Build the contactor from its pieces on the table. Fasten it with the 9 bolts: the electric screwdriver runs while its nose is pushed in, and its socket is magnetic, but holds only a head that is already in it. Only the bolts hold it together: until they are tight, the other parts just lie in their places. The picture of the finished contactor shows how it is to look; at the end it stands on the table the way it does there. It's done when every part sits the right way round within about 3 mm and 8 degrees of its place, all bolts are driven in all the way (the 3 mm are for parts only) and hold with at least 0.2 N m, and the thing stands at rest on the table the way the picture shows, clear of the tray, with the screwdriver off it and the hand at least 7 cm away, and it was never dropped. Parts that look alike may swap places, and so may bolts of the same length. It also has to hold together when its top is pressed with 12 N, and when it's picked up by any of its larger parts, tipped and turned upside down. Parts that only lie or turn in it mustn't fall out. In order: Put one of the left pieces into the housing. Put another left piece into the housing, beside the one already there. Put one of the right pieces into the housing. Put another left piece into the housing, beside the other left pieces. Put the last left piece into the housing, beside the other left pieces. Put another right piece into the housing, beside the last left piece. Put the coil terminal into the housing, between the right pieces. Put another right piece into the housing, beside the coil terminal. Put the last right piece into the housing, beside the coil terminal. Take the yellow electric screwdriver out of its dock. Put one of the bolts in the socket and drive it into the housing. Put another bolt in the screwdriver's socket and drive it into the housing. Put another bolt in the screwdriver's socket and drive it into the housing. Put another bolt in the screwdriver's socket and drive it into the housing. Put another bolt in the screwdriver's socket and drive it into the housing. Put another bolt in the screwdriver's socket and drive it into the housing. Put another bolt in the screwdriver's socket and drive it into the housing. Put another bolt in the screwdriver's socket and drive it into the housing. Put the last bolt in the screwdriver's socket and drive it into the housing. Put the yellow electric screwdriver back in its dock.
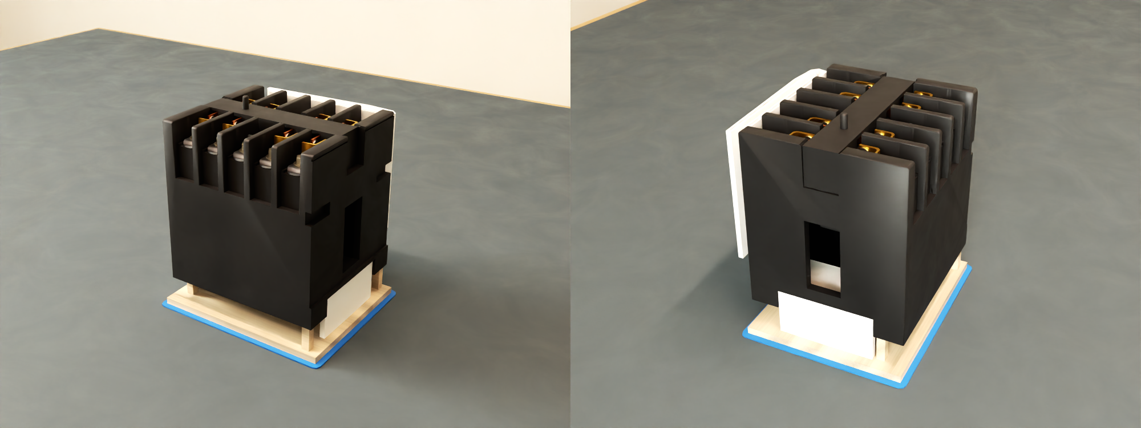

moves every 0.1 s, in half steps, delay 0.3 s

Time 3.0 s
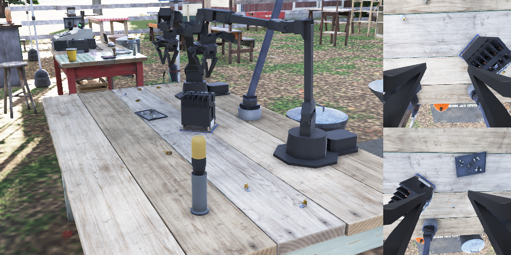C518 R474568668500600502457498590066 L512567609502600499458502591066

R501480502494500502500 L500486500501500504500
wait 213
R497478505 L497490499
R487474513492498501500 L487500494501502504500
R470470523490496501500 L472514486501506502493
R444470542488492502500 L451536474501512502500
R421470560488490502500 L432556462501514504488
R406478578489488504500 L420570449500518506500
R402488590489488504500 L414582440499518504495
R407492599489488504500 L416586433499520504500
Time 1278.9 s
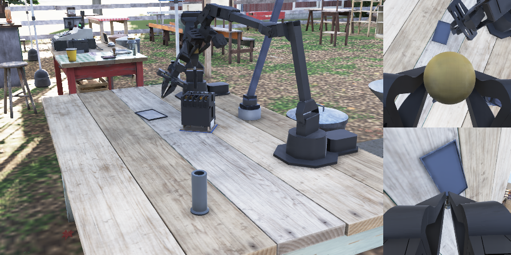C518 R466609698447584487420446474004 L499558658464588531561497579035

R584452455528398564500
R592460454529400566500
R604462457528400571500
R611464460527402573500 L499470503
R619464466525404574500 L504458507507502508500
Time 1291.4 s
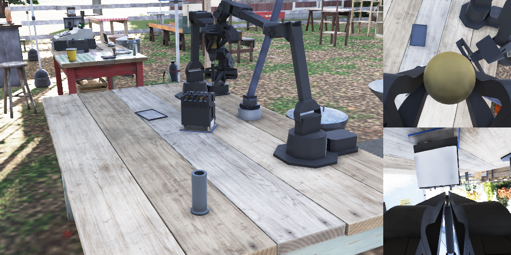C518 R521592675465532412591489461004 L518556677471588537576498565035

L503486497
hold
hold
hold
hold
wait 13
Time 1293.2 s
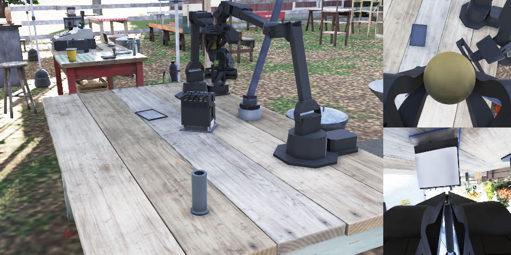C518 R521592676465532412591490460004 L518556677471588538576498565035

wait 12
R502474493491500499515
R502474493491500499511
hold
hold
R503478495
hold
hold
R504480501495500497500 L500484500
R506480511 L501484502505500503500
R510478522497500499500 L499478503506500504500
R507476533497502499500 L497468503508500506500
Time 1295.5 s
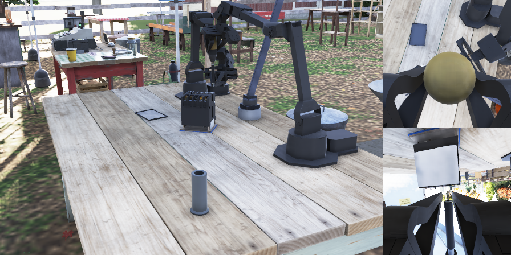C518 R521592675465531412591490460015 L518556677471588537576498565035

R492474532497506499500 L494460500
R465474527497514499500 L487454494508496506500
R429476514496524499500 L475442477511492509500
R397478501496532499500 L460434456514486510500
R372480495496538499500 L438436434515480512500
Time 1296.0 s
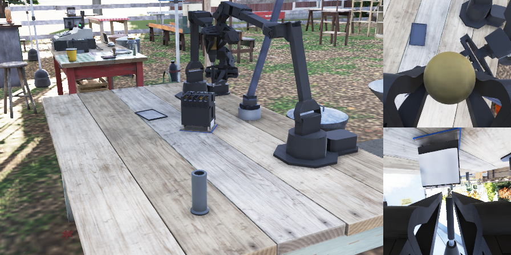C518 R521591680463532413590490458015 L517556677471588537576498565035

R361482496496540499500 L419438417517474513500
R360480503496540499500 L413448411516472516500
R362480511496540499500 L416462414513472515500
R363478519496540499500 L431478433510478509500
R363480525496540499500 L449490456506484506500
